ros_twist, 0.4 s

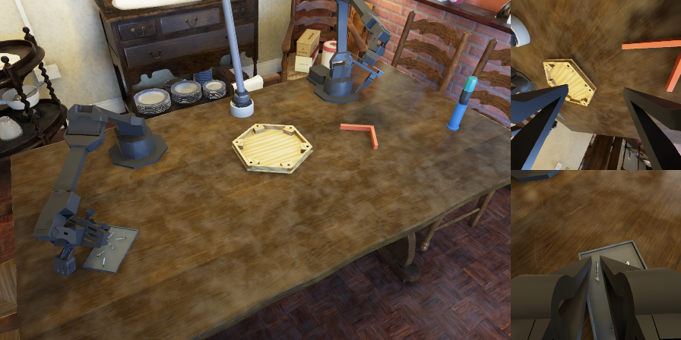R 436 -654 804, -45 55 -71, 78 63 -1, 10. L 309 302 953, -2 -53 -85, 70 59 -39, 66. Camera 1238 -594 1619, -66 35 -66, 47 88 0

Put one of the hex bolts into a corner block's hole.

right_twist: {linear: {x: 0.005, y: 0.001, z: -0.056}, angular: {x: 0.00, y: 0.00, z: -0.07}}
right_gripper: {position: 0.010}
left_twist: {linear: {x: 0.000, y: 0.000, z: 0.000}, angular: {x: 0.00, y: 0.00, z: 0.00}}
left_gripper: {position: 0.066}
